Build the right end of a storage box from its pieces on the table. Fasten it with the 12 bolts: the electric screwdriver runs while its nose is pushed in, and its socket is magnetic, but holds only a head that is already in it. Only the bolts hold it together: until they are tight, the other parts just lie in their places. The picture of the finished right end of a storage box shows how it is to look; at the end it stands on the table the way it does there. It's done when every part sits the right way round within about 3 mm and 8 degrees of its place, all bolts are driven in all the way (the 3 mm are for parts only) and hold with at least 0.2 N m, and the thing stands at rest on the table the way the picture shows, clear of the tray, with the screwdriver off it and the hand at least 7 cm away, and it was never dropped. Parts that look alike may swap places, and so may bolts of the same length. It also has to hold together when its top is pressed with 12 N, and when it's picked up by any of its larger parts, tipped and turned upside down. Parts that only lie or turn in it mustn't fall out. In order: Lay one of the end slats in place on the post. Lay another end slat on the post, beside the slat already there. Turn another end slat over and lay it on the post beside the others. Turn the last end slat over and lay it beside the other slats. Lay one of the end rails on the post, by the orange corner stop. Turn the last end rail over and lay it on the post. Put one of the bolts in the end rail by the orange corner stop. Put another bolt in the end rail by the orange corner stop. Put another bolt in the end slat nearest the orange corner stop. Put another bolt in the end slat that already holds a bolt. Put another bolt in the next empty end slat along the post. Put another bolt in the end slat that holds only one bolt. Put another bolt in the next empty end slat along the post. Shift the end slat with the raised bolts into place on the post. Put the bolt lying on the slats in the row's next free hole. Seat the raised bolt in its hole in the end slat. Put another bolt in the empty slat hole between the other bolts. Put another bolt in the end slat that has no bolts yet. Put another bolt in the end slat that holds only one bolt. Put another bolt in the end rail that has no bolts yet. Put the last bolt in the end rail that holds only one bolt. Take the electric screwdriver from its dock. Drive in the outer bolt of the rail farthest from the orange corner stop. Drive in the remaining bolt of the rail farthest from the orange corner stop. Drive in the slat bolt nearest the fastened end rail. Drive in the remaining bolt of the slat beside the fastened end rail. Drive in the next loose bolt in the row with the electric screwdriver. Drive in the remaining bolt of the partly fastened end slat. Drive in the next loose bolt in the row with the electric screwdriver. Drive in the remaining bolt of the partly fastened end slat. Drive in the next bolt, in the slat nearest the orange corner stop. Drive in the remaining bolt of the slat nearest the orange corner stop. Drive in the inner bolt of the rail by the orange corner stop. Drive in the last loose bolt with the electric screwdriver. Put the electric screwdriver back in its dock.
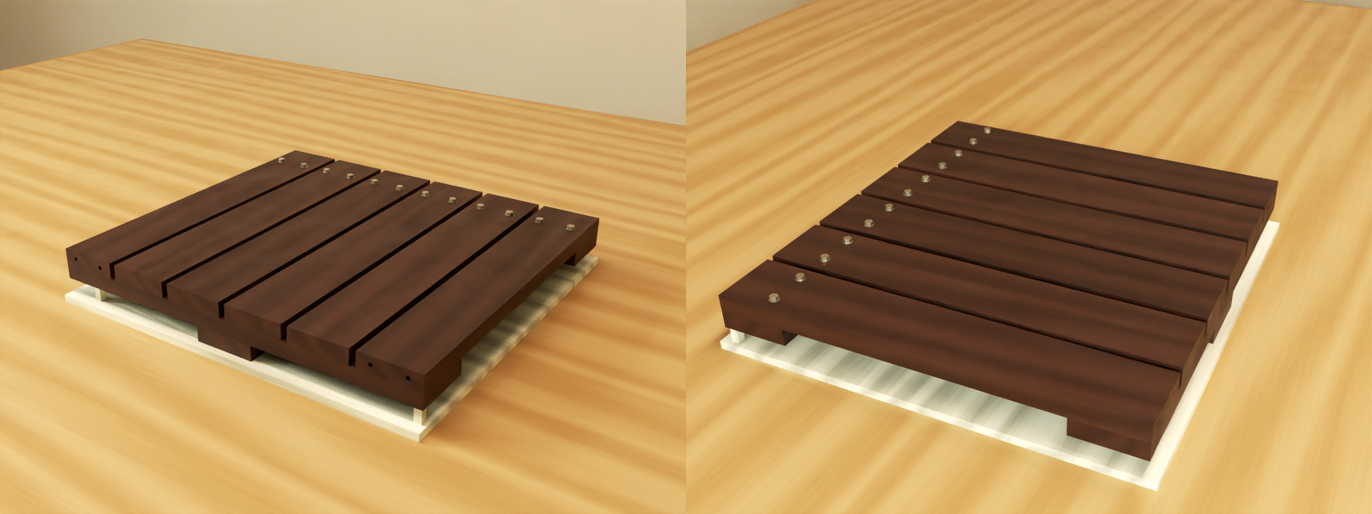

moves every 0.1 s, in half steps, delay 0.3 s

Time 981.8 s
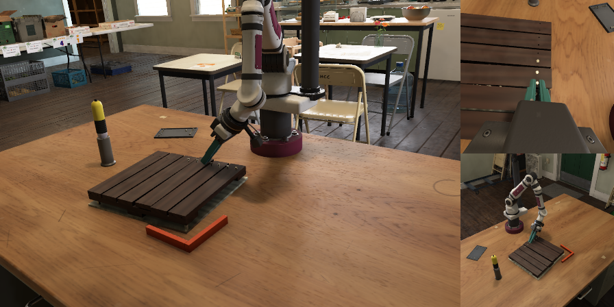C523 R475614516446578531549500587006

R500504500
hold
hold
hold
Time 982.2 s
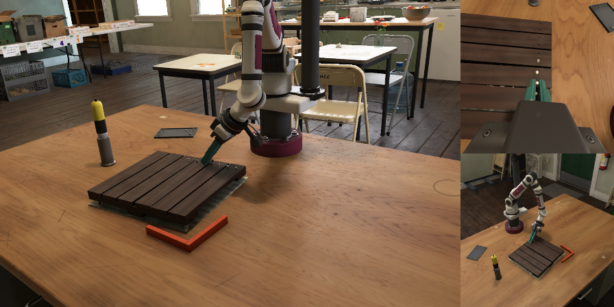C523 R475615516446578531549500587006

hold
hold
hold
hold
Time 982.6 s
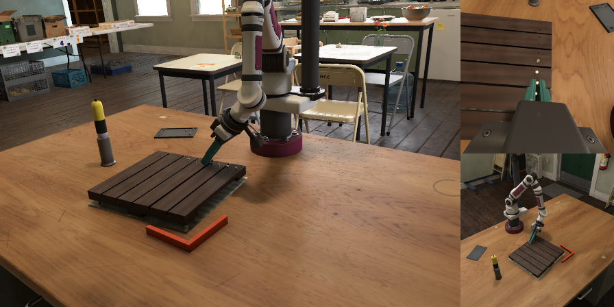C523 R475615516446578531549499587006

hold
hold
hold
hold
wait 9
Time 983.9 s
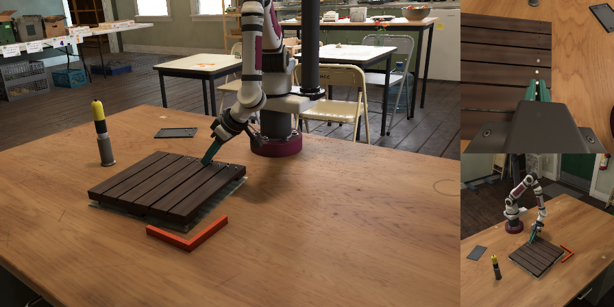C523 R475615516446578531549499587006

hold
hold
hold
hold
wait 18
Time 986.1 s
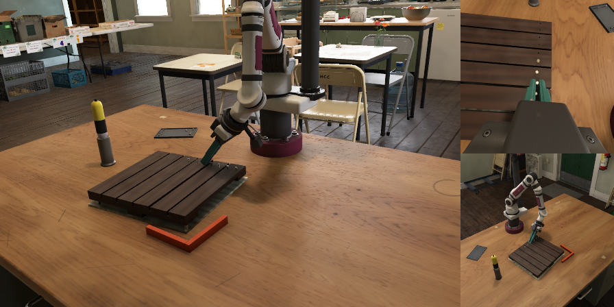C523 R475615516446578531549499587006

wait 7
R501498498
R504494497
R504490497
R504492497
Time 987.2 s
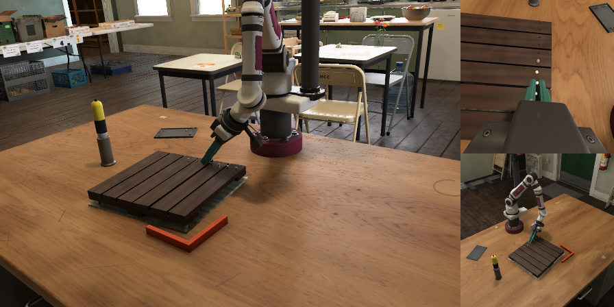C523 R475615516446578531549499587006

hold
hold
hold
hold
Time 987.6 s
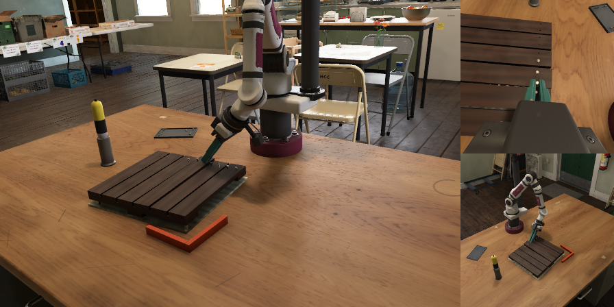C523 R476613515446578531549500587006

hold
hold
hold
hold
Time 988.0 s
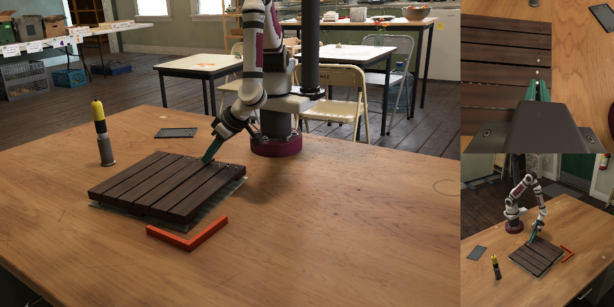C523 R476613515446578531549500587006

hold
hold
hold
hold
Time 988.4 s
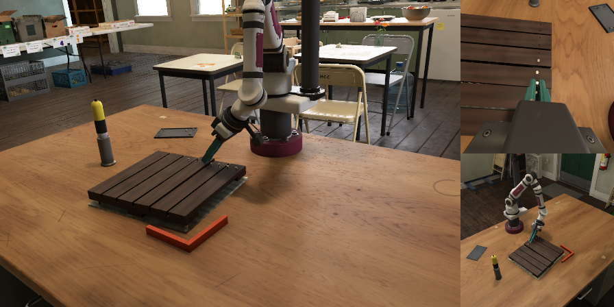C523 R476613515446578531549500587006

hold
hold
hold
hold
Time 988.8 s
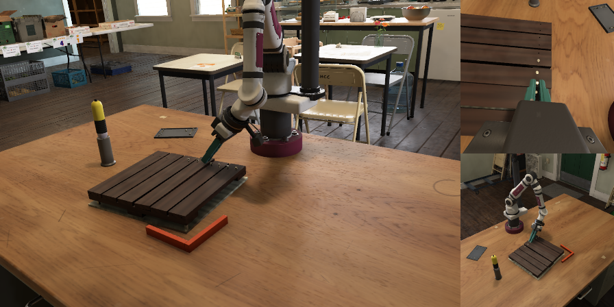C523 R476613515446578531549500587006

hold
hold
hold
hold
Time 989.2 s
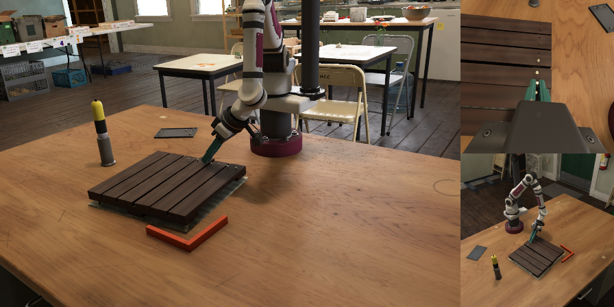C523 R476613515446578531549500587007

hold
hold
hold
hold
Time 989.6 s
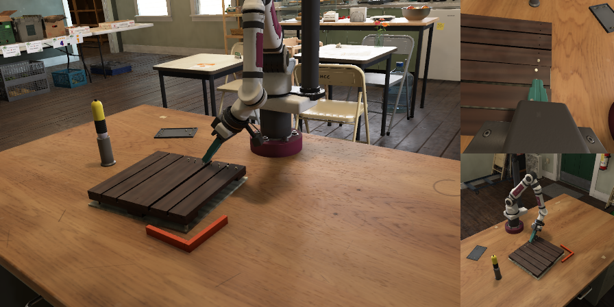C523 R476613515446578531549500587000

hold
hold
hold
hold
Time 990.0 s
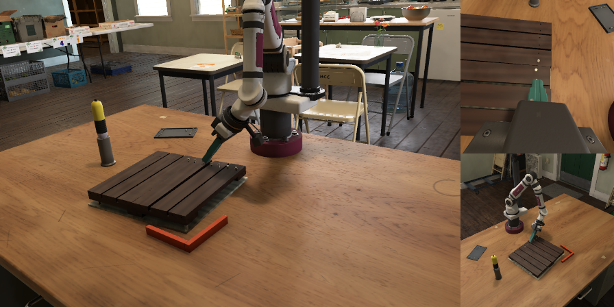C523 R476613515446578531549500587000

hold
hold
hold
hold
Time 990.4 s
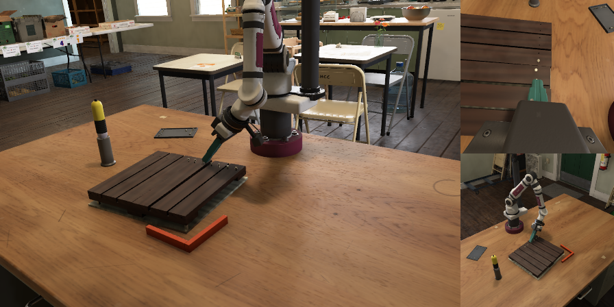C523 R476613515446578531549500587000

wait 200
R502498501
R501488503
R500500500
hold
hold
hold
